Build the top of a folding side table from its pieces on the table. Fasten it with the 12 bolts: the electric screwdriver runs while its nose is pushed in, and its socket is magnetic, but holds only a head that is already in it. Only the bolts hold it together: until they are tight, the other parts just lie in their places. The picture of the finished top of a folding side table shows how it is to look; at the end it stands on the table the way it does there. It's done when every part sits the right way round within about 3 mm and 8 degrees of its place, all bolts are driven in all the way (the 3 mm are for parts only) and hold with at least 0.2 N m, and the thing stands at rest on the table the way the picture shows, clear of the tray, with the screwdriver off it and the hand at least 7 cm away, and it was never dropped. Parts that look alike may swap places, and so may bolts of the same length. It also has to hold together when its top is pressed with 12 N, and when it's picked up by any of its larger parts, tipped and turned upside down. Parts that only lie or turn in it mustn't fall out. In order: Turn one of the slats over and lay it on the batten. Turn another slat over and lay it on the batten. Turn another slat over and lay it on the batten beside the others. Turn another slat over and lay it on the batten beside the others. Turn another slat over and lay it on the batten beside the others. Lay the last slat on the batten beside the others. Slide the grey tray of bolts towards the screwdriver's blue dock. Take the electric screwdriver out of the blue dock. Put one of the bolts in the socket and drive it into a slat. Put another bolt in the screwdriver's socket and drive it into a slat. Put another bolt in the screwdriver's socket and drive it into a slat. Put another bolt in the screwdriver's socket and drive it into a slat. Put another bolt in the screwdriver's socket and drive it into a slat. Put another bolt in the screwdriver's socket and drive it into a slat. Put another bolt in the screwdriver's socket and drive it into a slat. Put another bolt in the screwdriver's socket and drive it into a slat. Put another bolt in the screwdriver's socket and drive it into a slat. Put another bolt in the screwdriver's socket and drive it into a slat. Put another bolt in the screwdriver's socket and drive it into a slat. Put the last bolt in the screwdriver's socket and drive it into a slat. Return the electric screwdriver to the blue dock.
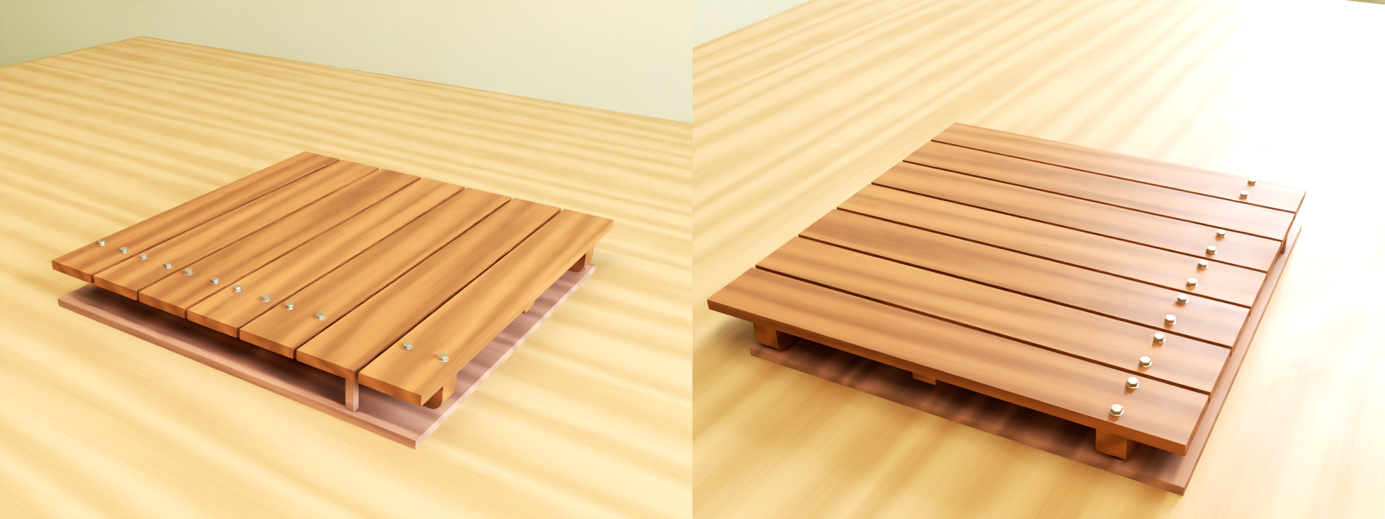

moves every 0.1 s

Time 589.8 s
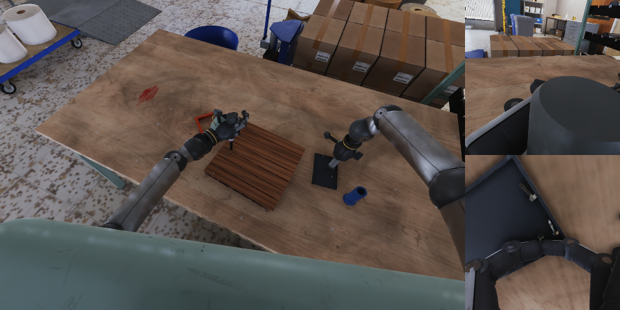C559 R608696359503600504569494572000t500492628i523586641m500505630r477588640e610598287 L512649386575498567566497425000t500496637i523531554m500516578r477534549e425637270

R499485499i500496502m500496498r500496502 L499494499i499459467m501472441r501454470
R499477499r500495503 L499487499i499459467m501473439r501454470
R493471498503500504500i500501500r500497501 L502476498i499459467m501472442r501454470
R483469497509500510500i500502499 L507467497i499459467m501472441r501454470
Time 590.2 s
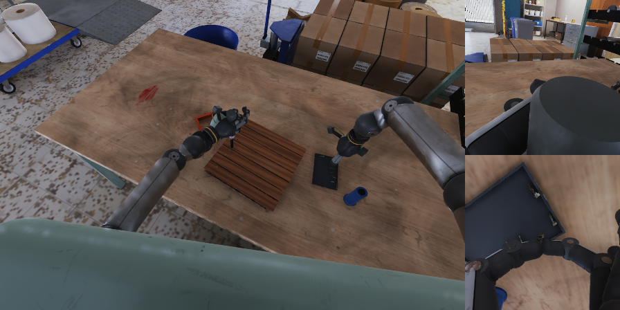C559 R605686358499600507569495572000t500492628i523583643m500505630r477583643e615596283 L513643385575496566566497425000t500496637i523531554m500516578r477534549e425637268

R476472495513499516500r500501499 L516467495i499459467m501472441r501454470
R470477495516499520500i500501499 L526471493i499459467m501473439r501454470
R468482496518499521500 L532478492i499459467m501472442r501454470
R467484498519499521500 L532479493i499459467m501472441r501454470
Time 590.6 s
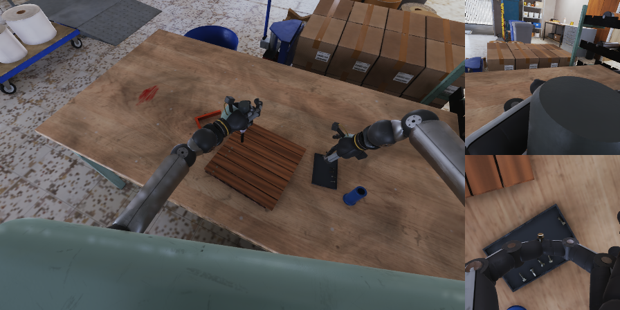C559 R592676358472591531569497572000t500492628i523584642m500505630r477584642e625599266 L524631383575495566566497425000t500496637i523531554m500516578r477534549e429638269

R466484498519499522500e513507459 L532478493t500486493i499459467m501473439r501454470
R466485497519498522500 L530478493i499459467m501472442r501454470
R465485497519498522500i500501500 L531478492i499459467m501472441r501454470
R465484498519499522500 L531478492i499459467m501473439r501454470
